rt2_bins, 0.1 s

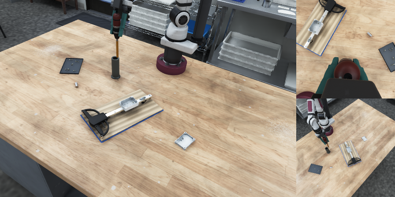R 282 -173 1018, 37 2 -93, 3 -100 -1, 32. Camera 1030 378 1448, -68 -33 -66, -50 86 8

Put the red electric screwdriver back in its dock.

0 125 123 126 128 128 129 255
